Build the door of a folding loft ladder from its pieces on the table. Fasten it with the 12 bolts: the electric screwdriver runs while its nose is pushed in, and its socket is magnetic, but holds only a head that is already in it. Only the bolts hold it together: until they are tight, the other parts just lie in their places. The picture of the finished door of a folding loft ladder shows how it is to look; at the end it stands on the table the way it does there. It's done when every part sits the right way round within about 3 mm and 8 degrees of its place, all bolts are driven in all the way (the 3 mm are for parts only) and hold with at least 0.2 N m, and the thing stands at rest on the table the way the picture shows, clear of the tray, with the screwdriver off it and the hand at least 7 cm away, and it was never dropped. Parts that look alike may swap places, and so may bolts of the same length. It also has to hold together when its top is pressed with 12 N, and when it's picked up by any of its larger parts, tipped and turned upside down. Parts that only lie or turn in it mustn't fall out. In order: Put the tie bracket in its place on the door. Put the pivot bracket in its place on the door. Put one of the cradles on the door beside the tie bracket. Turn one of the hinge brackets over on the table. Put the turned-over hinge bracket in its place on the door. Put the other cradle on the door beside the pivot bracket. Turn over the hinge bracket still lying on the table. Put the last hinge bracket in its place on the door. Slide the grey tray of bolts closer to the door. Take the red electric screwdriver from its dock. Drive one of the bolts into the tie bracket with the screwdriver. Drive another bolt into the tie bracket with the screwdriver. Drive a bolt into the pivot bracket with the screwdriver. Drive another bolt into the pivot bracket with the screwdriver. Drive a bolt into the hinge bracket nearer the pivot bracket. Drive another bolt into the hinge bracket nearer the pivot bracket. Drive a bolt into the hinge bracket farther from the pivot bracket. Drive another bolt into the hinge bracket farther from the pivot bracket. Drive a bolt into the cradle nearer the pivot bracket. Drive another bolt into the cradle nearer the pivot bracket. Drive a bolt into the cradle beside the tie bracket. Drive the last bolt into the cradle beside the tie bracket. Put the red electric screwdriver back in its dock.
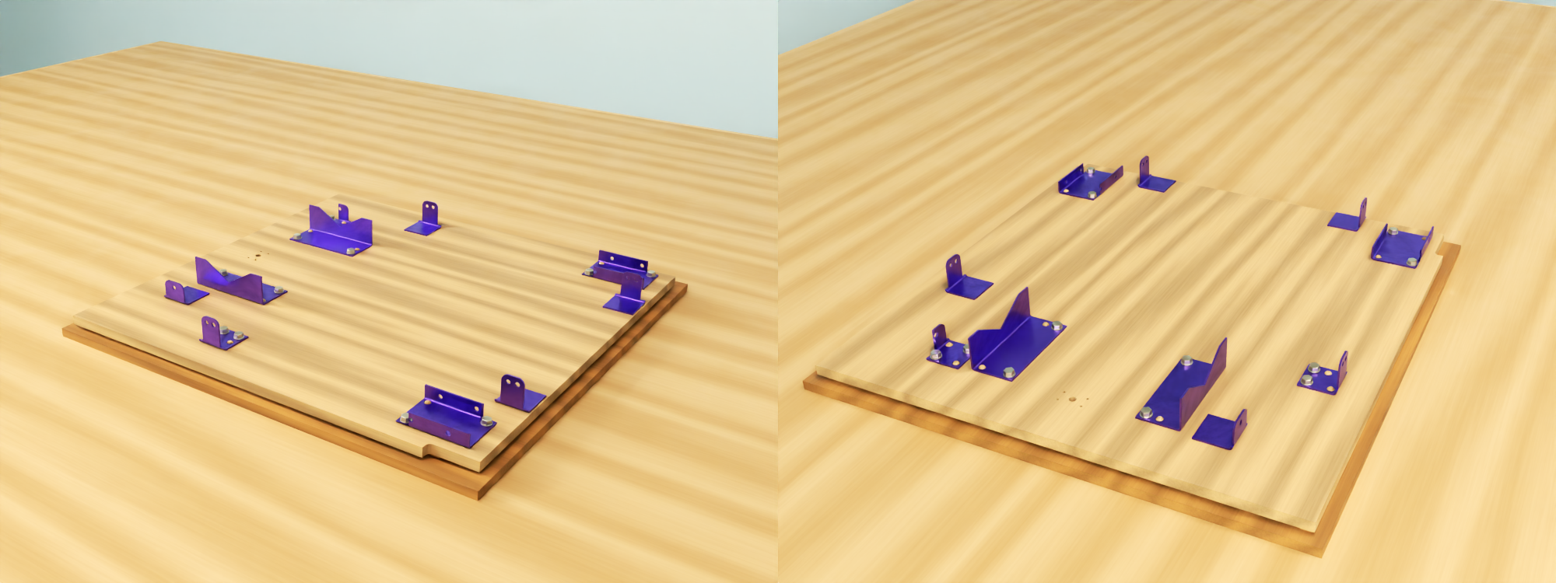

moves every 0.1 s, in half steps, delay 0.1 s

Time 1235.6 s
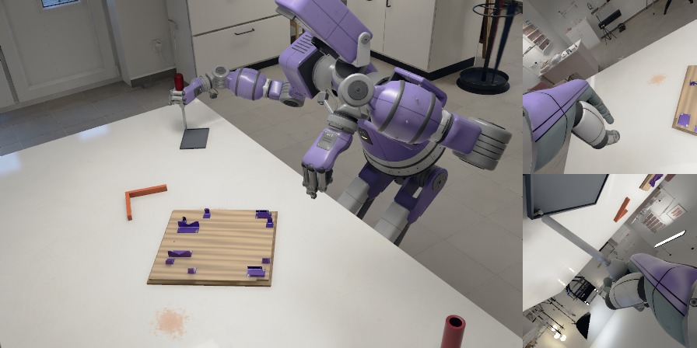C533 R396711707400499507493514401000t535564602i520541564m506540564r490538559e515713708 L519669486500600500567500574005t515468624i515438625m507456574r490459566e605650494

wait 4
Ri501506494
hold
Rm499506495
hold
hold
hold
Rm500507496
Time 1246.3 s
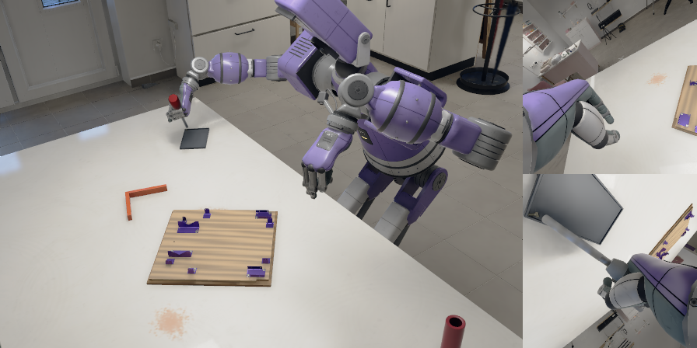C533 R395718684408528473538553424000t535564602i521541564m505540564r490538558e502692716 L519669486500600500567500574005t515468624i515438625m507456574r490459566e605650494

R487488534475520500500
R494496518487510499500
R499502506496504499500
R500500500i501506494
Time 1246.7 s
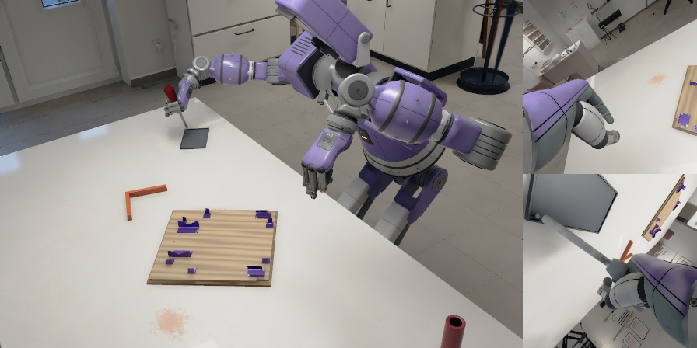C533 R393716691405525480529540413000t535564602i521541564m505540564r490538558e503696715 L519669486500600500567500574005t515468624i515438625m507456574r490459566e605650494

hold
hold
hold
hold
Rr500502498
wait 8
Rm501507496
hold
Ri500507494
R501498504498500500500
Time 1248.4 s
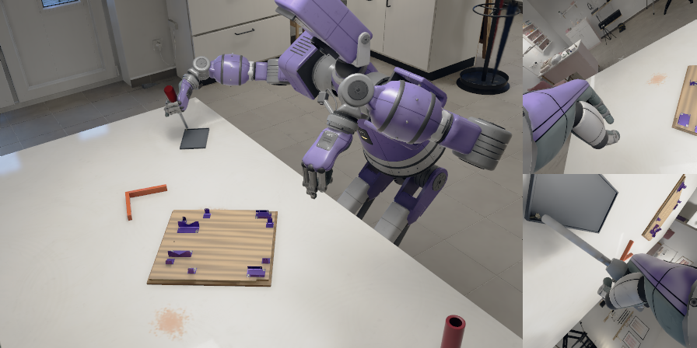C533 R393716691405524480529540413000t535564602i521541564m506540564r490538559e503696715 L519669486500600500567500574005t515468624i515438625m507456574r490459566e605650494

R502496508494500501500
R505496513491500504500m499507496
R506494517487500507500
R507492521485500508500
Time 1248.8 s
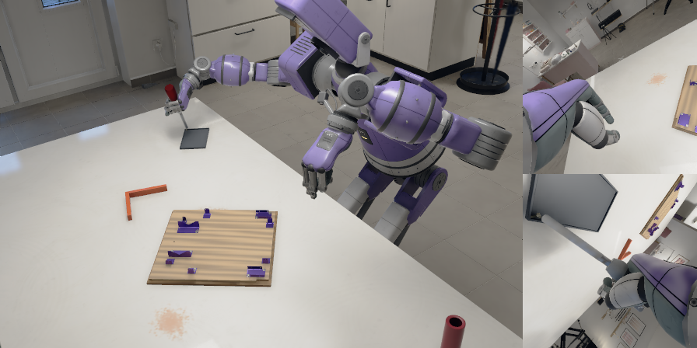C533 R393716692405522479528538412000t535564602i520541564m506540564r490538559e504697714 L519669486500600500567500574005t515468624i515438625m507456574r490459566e605650494

R505490521485500508500
R505492521485500508500
R507490521485500508500
R506490519485500508500
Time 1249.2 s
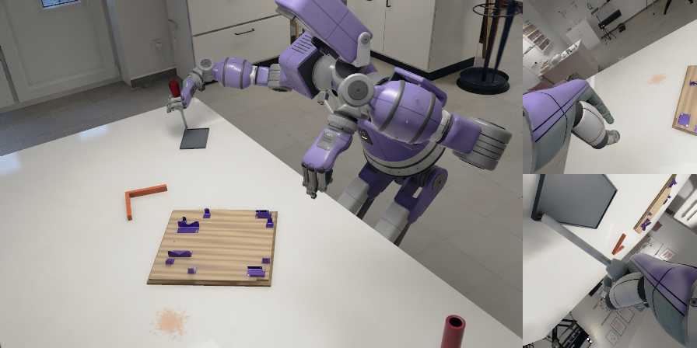C533 R395714697404513477526530408000t535564602i520541564m505540564r490538559e504701712 L519669486500600500567500574005t515468624i515438625m507456574r490459566e605650494

R505492519485502506500
R505492519485502506500r500501497
R506492519485500508500m500506496
R506494517487500507500i501507494
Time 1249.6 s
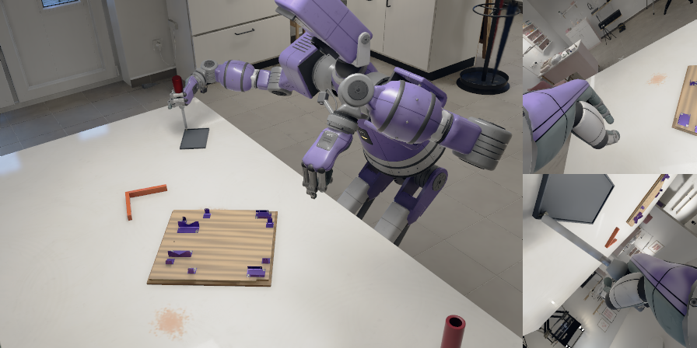C533 R396712701403506477524521405000t535564602i520541564m505540564r490538559e504704711 L519669486500600500567500574005t515468624i515438625m507456574r490459566e605650494

R504498516491500504500
R502500510494500501500
R501506504498500500500
R500506502
